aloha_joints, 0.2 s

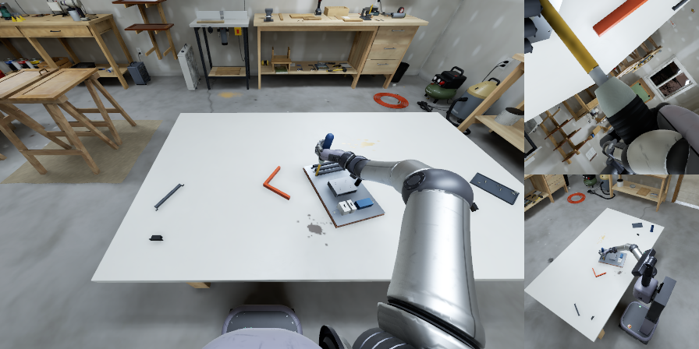R joints 104 33 13 61 -90 53 -54, 705 -256 919, 100 0 -7, -1 99 -14, 0, tips 14 55 99, 18 61 105, 4 32 101, -10 43 100. Torso joints 740. Base. Head 0 50. Camera 129 -2 1409, 65 0 -76, 0 -100 0
[1.822, 0.572, 0.230, 1.062, -1.574, 0.921, -0.949, 0.00, 0.014, 0.055, 0.099, 0.018, 0.061, 0.105, 0.004, 0.032, 0.101, -0.010, 0.043, 0.100, 0.740, 0.000, 0.000, 0.000, -0.001, 0.866]

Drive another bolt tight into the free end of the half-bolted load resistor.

[1.825, 0.572, 0.229, 1.065, -1.574, 0.918, -0.947, 0.00, 0.015, 0.069, 0.090, 0.017, 0.053, 0.104, 0.004, 0.028, 0.099, -0.010, 0.045, 0.101, 0.740, 0.000, 0.000, 0.000, 0.000, 0.866]
